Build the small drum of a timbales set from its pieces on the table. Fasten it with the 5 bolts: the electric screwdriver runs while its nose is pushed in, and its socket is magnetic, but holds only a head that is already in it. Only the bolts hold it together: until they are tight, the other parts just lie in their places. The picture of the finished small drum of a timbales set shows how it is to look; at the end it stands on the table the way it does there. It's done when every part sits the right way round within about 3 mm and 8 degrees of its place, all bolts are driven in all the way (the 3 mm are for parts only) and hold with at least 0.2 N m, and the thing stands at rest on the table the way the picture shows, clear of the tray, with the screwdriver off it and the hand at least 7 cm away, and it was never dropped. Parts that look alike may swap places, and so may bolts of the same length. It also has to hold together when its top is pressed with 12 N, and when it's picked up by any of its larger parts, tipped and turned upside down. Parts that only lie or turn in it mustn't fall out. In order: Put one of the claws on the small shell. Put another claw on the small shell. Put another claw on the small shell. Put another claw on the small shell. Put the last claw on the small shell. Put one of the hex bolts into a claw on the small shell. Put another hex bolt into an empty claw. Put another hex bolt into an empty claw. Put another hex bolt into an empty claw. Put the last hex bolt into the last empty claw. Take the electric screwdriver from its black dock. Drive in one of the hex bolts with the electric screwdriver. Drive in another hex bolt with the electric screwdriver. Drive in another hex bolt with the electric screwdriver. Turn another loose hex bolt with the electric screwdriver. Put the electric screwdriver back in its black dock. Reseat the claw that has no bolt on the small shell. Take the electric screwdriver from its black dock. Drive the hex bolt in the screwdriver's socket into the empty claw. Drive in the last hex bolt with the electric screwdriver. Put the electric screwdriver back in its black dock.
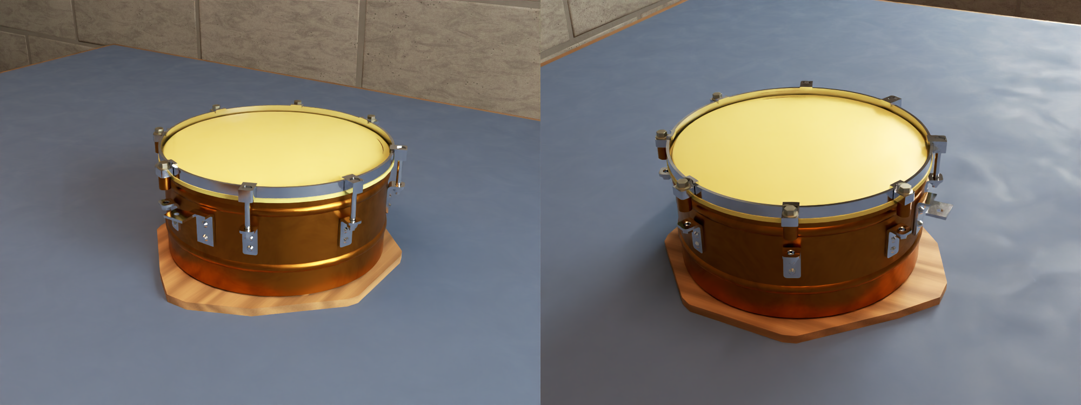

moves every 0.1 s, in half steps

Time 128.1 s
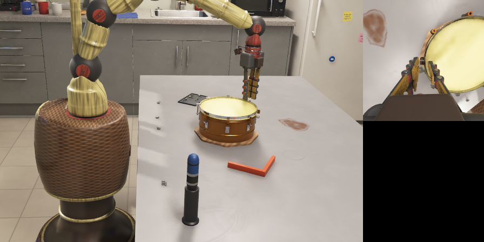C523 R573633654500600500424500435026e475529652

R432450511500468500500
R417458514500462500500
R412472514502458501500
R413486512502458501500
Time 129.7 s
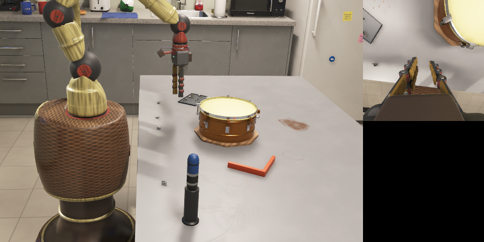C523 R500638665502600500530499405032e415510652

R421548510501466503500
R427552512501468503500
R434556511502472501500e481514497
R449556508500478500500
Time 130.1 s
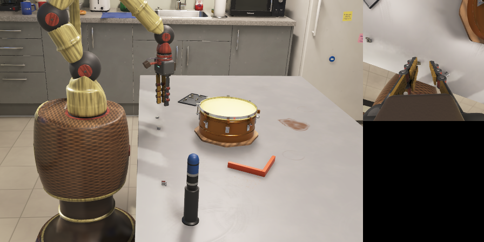C523 R485650668501600500552499414032e409512651

R462554503500486500500
R479542503
R487528500
R494510499502500501500
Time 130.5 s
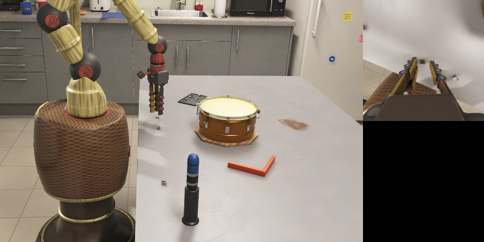C523 R479660668501600500557499418032e412514651

hold
R498498499
hold
hold
hold
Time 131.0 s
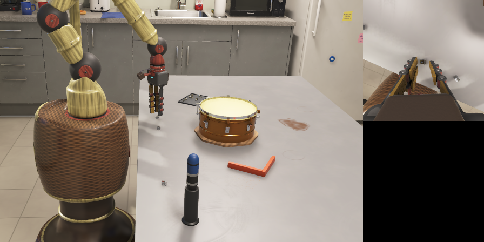C523 R479660669501600500557500418032e412514651

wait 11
R499496497500500500496
R498500499
R499506502
R497510501500498500506
R496510498
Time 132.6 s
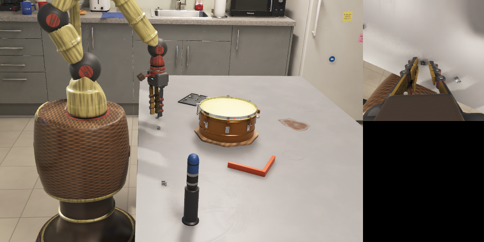C523 R479662669501600500558500418028e413514652

R496508498
R498510499
R498510499500498500500
R496508498
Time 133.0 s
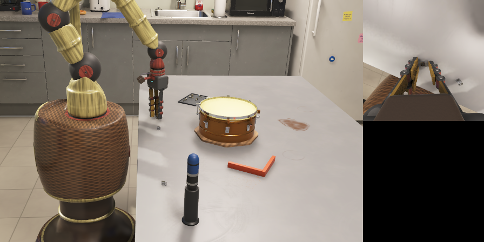C523 R479665669500600500558500419028e416515653

R497508496
R499508497
R498504499
R498498499
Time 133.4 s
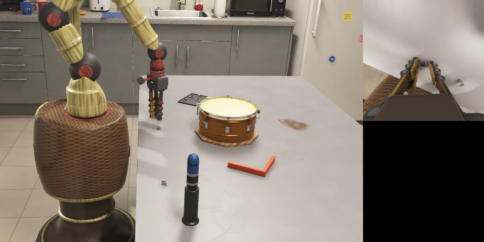C523 R479666669500600500558500419028e417515653

hold
hold
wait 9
R501496498
R503494499
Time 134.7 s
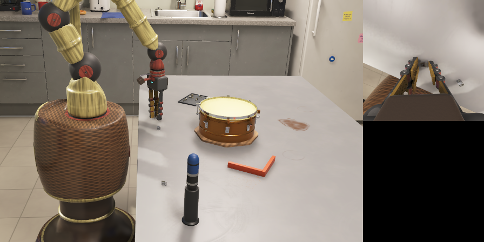C523 R479666669500600500559500419028e417515653

R502494501501502498472
hold
R498496499500500500500
hold
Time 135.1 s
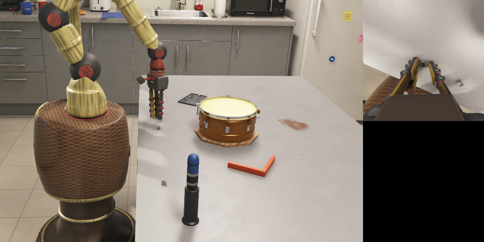C523 R479665669501600500558500418028e416515653

hold
hold
hold
hold
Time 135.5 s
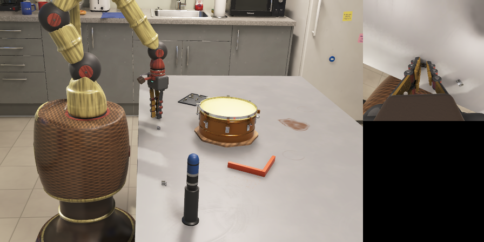C523 R479665669501600500558500419016e416515653

hold
hold
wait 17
R502488496500502500500
R504470496500506500500
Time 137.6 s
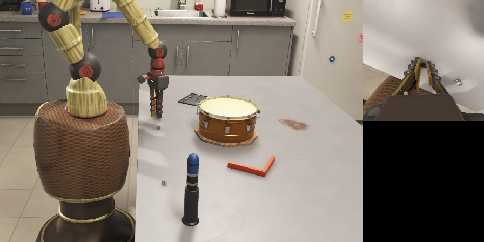C523 R480664669501600500557500418016e416515653

R517452493500516500500
R533440488500528500500
R549436482500538500500
R561436477500544500500
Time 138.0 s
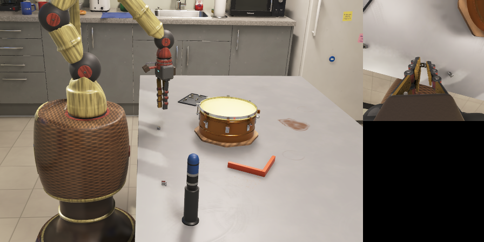C523 R488651666501600501537500407016e413512651

R564438472500546500500
R563442469498546499500
R564446470498546499500
R566452471498546499500
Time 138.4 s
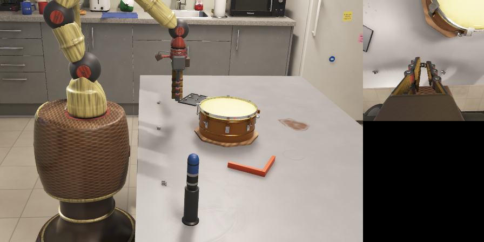C523 R502639661501600500503500400016e417511651

R568454472500546500500
R568454472500546500500
R568456472498548499500
R572456469498548499500
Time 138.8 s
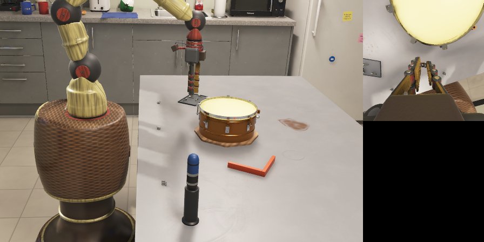C523 R517630655500600500468500405016e426510651

R573458470499548497500
R576462469499548497500
R576468469500548500500
R577472467500548500500
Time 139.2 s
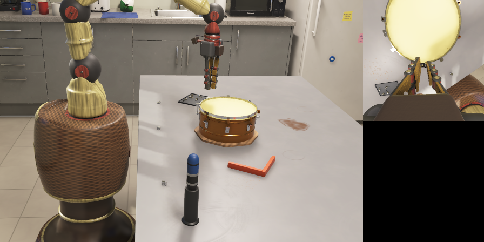C523 R534623649499600501436500423016e438512650

R577476467499548497500
R579478468499548497500
R578482470499550497500
R581488469499550497500
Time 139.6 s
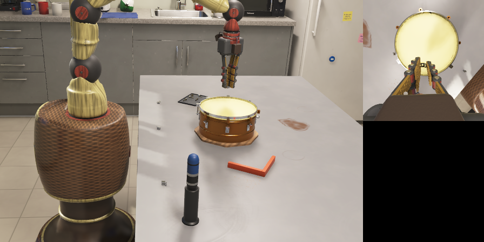C523 R552619643500600500412500452016e452515648

R581494469499550497500
R581500467500550500500
R579508468501550498500
R576518469499548497500
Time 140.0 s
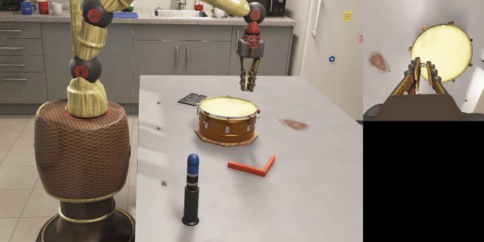C523 R570620636499600501401500487016e468523645

R565526472499542497500
R553534480499534497500
R538536486499524497500
R522532491
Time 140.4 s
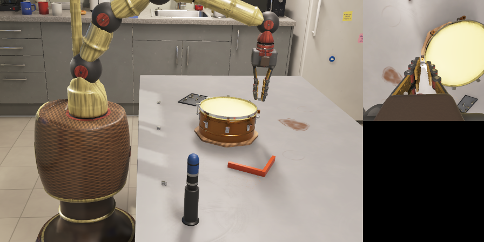C523 R582628632500600501401500510016e480532642

R509522496
R501508498501500498500
R497498501
hold
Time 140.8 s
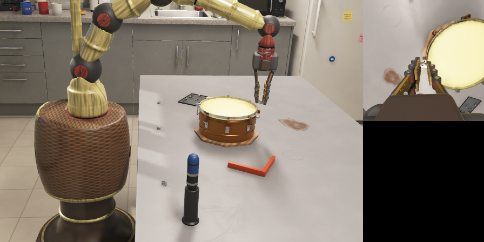C523 R582630632500600501401500510016e482534642

hold
hold
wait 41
R496500503
R492506503498502499500
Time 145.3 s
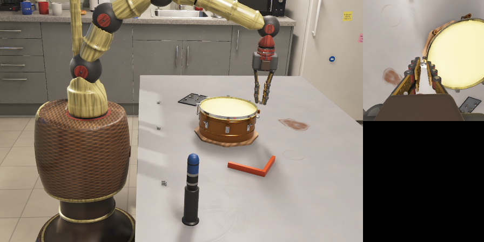C523 R582631632500600501401500510016e482534642

R491510504
R493510505
R498510504
R500512500
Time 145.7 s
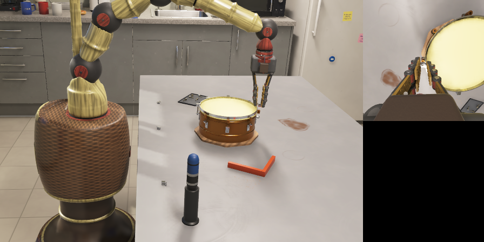C523 R581634633501600500401501511016e481534642

R500510500
R497506501
R496504500
R494502499
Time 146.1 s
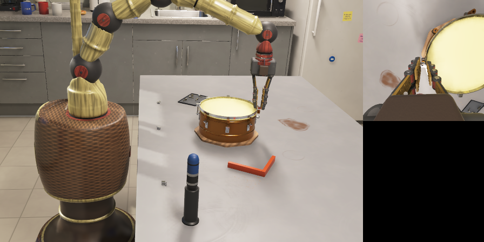C523 R581636633501600500401501511016e482534642

R494500499
R496500500
hold
hold
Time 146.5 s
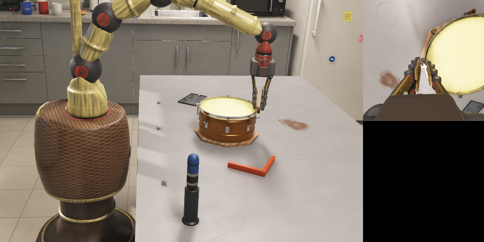C523 R581637633501600500401501511016e482534642

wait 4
R496496500
hold
R496498498
R496500498
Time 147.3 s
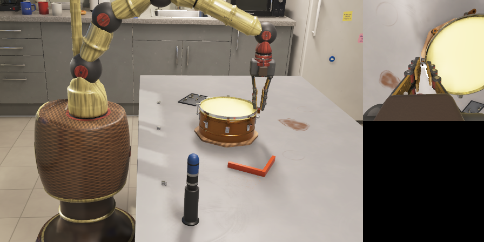C523 R581637633501600500401501511016e481534642

R496504500
R496504500
hold
hold
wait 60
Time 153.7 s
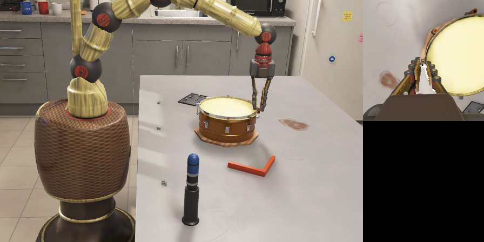C523 R581638633501600500401501511016e482534642

R497500501499500502515
R497500501499500502509
hold
hold
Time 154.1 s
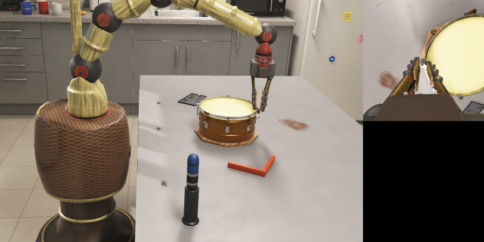C523 R581638633500600500401500511024e482535642

hold
R497498501
R497494501501500498507
R495480502501496498500
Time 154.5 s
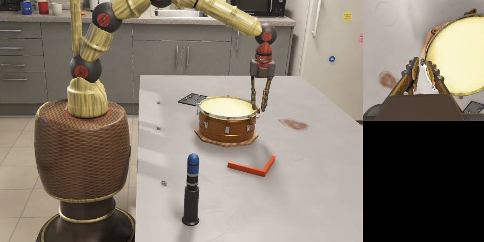C523 R581637633501600500401500511025e482535642

R489462504500490500500
R477446515500474500500
R462446526500458500500
R453452537500446500500
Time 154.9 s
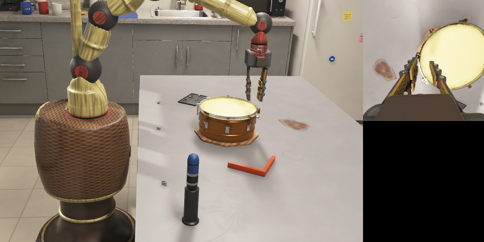C523 R575627636501600500401501487032e476529644

R448464541500442500500
R445474546499440502500
R442482549501440503500
R442490549501440503500
